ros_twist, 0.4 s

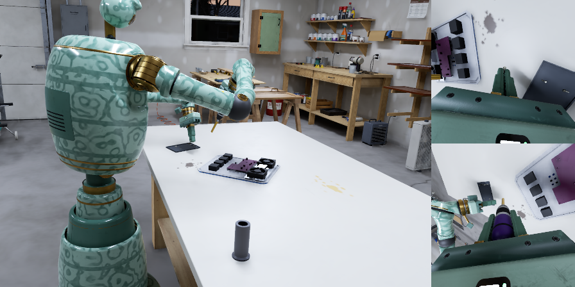R 504 -203 247, 4 50 -86, -7 -86 -51, 32. L 487 -33 74, -24 -43 -87, 3 89 -45, 2. Base. Camera -716 -1223 557, 72 63 -28, 66 -75 4

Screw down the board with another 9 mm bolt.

right_twist: {linear: {x: 0.000, y: 0.000, z: 0.000}, angular: {x: 0.00, y: 0.00, z: 0.00}}
right_gripper: {position: 0.000}
left_twist: {linear: {x: 0.022, y: -0.059, z: 0.017}, angular: {x: -0.04, y: 0.65, z: 1.16}}
left_gripper: {position: 0.000}
cmd_vel: {linear: {x: 0.000, y: 0.000}, angular: {z: 0.000}}
